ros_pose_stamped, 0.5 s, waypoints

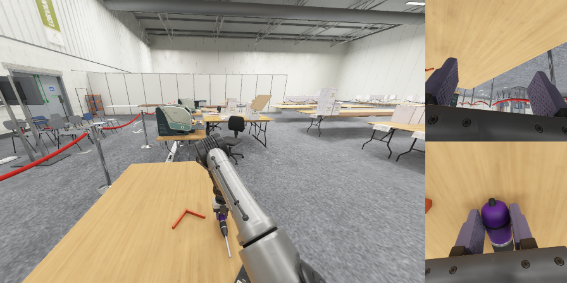R 172 -698 798, 0 1 -100, -98 -21 0, 36. L 422 293 1035, 25 -43 -87, 87 50 0, 94. Base. Head -85 19. Camera 168 -93 1441, 8 -94 -33, -100 -9 0
right_pose: {position: {x: 0.1724, y: -0.6979, z: 0.7976}, orientation: {x: -0.778, y: 0.629, z: 0.005, w: 0.004}}
right_gripper: {position: 0.0360}
left_pose: {position: {x: 0.4221, y: 0.2932, z: 1.0347}, orientation: {x: 0.484, y: 0.836, z: -0.127, w: 0.224}}
left_gripper: {position: 0.0940}
base: {forward: 0.0000, left: 0.0000, turn_left: 0.000}
head: {pan: -1.483, tilt: 0.337}

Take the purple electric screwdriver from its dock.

right_pose: {position: {x: 0.1735, y: -0.6987, z: 0.7934}, orientation: {x: -0.778, y: 0.628, z: 0.007, w: 0.006}}
right_gripper: {position: 0.0262}
left_pose: {position: {x: 0.4222, y: 0.2929, z: 1.0346}, orientation: {x: 0.484, y: 0.836, z: -0.127, w: 0.225}}
